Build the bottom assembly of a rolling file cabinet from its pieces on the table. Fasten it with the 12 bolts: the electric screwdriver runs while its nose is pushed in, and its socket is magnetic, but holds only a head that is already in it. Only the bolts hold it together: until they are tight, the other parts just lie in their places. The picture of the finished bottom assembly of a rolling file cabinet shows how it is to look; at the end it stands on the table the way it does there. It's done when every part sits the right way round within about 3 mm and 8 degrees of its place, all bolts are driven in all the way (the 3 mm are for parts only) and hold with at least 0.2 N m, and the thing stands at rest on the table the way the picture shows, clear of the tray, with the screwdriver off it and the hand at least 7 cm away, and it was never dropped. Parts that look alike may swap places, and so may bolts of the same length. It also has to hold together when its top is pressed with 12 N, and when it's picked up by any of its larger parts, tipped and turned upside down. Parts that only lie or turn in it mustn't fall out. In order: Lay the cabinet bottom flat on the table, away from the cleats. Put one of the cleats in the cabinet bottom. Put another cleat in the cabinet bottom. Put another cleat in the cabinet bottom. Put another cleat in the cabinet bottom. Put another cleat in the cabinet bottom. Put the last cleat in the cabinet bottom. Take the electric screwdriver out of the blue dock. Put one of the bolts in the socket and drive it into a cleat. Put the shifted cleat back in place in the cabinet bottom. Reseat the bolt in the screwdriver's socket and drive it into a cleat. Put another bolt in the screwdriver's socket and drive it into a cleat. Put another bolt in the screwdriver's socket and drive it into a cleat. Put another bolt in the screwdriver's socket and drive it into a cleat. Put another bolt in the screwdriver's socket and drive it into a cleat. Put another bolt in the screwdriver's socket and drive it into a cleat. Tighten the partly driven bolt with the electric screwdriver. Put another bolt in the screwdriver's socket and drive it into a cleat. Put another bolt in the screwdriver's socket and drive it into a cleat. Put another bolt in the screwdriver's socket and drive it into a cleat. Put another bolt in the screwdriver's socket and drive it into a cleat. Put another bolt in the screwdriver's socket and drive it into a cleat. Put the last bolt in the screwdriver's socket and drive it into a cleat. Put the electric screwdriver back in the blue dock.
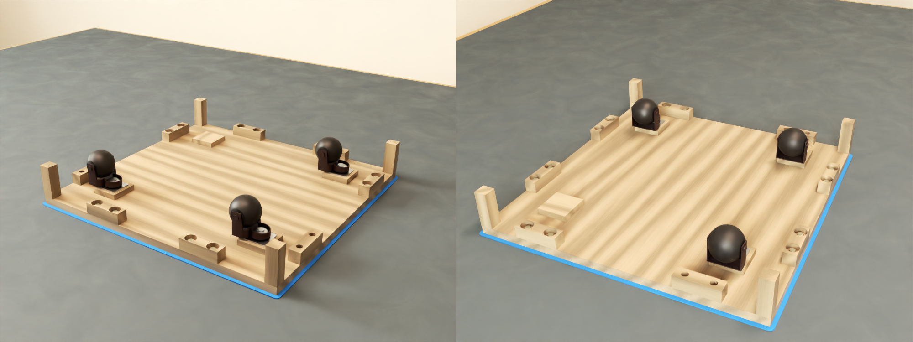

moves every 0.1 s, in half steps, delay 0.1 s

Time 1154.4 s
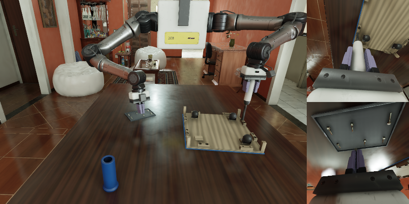C523 R487608471514597480586499552002e416543522 L617573459496600499400496501030e678500506

hold
hold
L502508501
L499510502
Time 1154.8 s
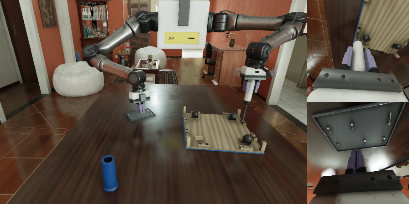C523 R487608471514597480586499552002e416543522 L617573459497600498400497501030e678500506

hold
hold
L499508502
L497510501
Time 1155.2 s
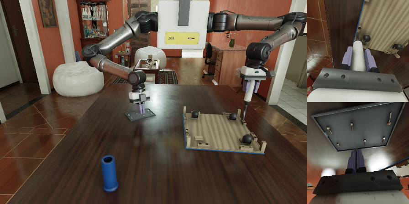C523 R487608471514597480586499552002e416543522 L617574459497600499400497501030e678500506

hold
hold
L499508502
hold
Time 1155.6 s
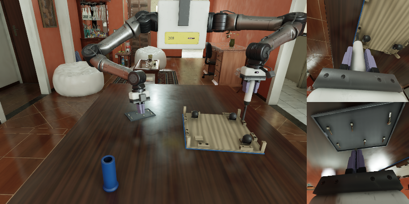C523 R487608471514597480586499552002e416543522 L617574459497600499400497501030e678500505

hold
hold
hold
hold
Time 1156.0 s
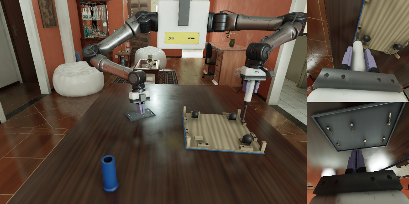C523 R487608471514597480586499552002e416543522 L617574459497600499400497501030e678500505

hold
hold
hold
hold
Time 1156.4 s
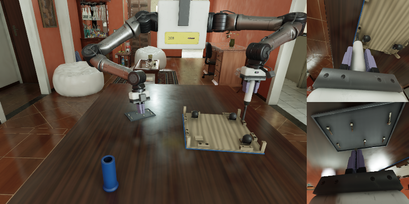C523 R487608471514597480586499552002e416543522 L617574459497600499400497501030e678500505

hold
hold
hold
hold
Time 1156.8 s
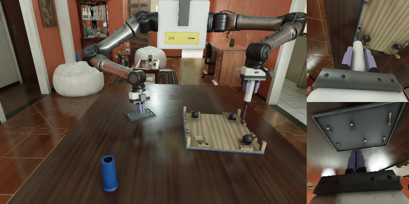C523 R487608471514597480586499552002e416543522 L617574459497600499400497501030e678500505

hold
hold
hold
hold
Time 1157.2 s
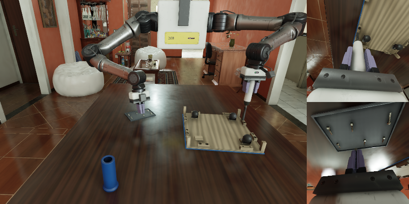C523 R487608471514597480586499552002e416543522 L617574459497600499400497501030e678500505

hold
hold
hold
hold
